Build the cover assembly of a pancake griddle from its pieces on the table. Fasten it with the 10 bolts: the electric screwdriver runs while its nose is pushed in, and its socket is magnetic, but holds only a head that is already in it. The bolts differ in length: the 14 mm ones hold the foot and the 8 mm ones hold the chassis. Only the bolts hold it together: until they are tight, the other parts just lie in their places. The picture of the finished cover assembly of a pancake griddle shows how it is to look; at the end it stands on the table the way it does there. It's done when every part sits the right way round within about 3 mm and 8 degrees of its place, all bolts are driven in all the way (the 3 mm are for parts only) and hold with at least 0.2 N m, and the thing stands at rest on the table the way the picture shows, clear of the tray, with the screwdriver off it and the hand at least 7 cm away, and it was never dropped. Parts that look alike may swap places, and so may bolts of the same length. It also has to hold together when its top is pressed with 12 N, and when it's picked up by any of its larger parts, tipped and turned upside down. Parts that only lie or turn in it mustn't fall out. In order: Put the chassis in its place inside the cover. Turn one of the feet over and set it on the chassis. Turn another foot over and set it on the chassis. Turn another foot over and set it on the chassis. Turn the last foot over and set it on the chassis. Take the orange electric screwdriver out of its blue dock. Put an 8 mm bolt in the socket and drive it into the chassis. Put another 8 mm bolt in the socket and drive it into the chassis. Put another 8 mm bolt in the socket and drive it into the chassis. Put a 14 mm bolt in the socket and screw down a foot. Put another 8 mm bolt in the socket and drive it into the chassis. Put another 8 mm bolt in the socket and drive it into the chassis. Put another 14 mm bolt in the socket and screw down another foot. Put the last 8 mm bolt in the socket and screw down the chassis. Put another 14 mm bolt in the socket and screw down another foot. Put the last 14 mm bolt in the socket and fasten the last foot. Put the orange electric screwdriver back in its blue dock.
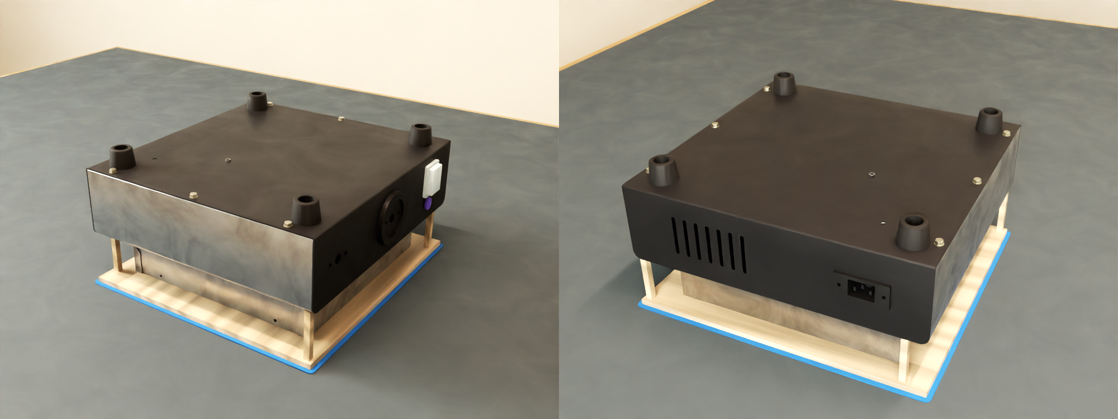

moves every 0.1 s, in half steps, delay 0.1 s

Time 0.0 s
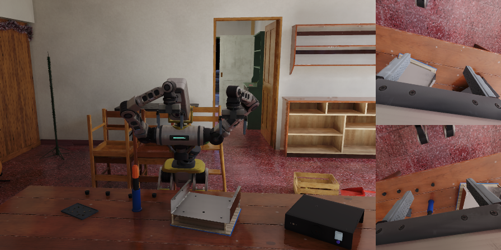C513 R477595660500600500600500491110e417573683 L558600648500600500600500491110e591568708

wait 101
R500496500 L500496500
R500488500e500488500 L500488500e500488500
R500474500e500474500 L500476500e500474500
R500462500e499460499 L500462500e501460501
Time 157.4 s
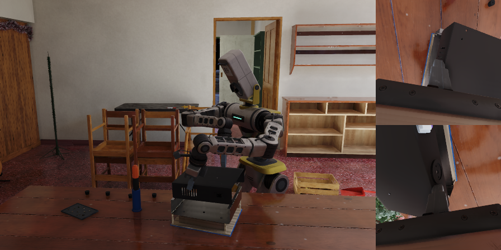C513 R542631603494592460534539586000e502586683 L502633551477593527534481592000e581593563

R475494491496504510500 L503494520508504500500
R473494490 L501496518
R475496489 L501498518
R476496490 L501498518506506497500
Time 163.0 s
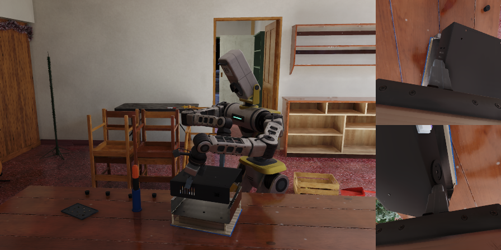C513 R540631604491592462533539586000e502585683 L500632551474592529535481592000e580593563

R479504487 L507510516
R477508489494502506500 L507514516506504497500
R477508489 L507516516
R482506487494504506500 L507514516507504496500
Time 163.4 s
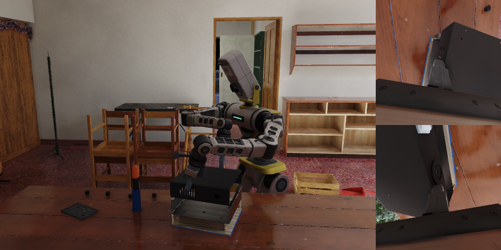C513 R540633604491592462532539586000e502586683 L500634551473592529534481592000e581594563

R482504484 L507512516
R482504484 L507510516
R480502483 L506508514
R479498482 L506508511
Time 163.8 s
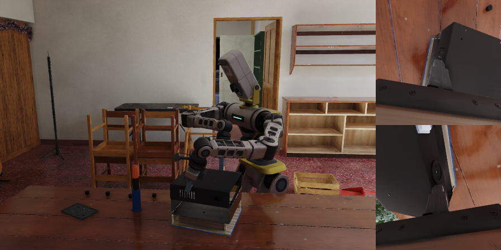C513 R540635604491592462532539587000e502587683 L500636551473591530534480592000e581594563

R477496480 L506508509
L507506510
hold
R480496486 L507500516
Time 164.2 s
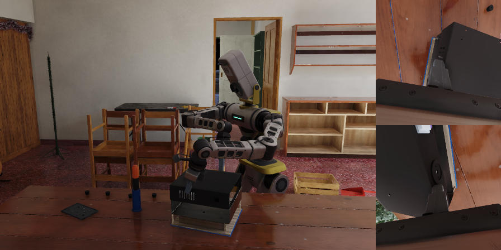C513 R539636603491592462532538587000e502587682 L500637550473591530534480592000e580595563

R480498486 L507504516
R482502487 L508508517
R482502487 L508508517
R482500487 L507506518
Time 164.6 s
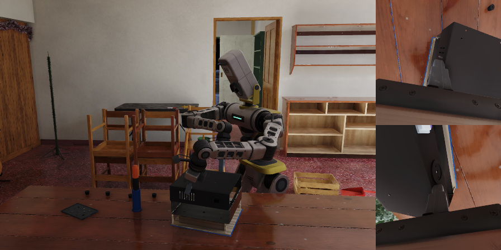C513 R539637603491592462532538587000e502588682 L500637550473592530534480592000e580595563

R482498487
hold
L507502516
hold
hold
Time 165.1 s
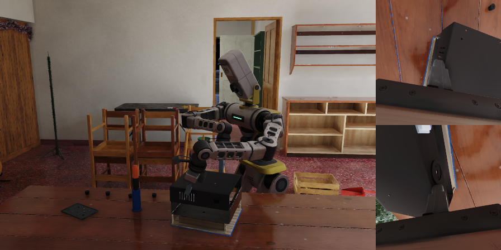C513 R539638603491592462532538587000e502588682 L500638550473592530534480592000e580595563

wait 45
R483494486
R483498486 L507504518
R482502487 L507510518
R480508486 L507516518
R480514486 L507522518
